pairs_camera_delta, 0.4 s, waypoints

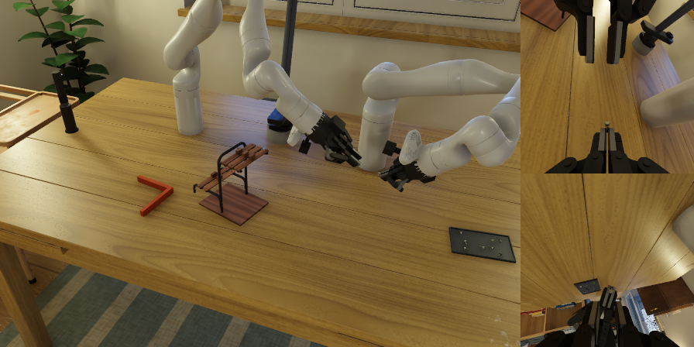R 241 -45 1191, 75 58 31, 29 -71 64, 18. L 339 3 1201, -39 22 89, 41 -83 38, 2. Camera 814, -1 -82 -57

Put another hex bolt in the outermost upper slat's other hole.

R: position x=+53 y=+26 z=+11 rotation rx=+12.5 ry=+13.8 rz=-0.3 | L: position x=+0 y=+0 z=+0 rotation rx=+0.0 ry=+0.0 rz=+0.0 grip=-2
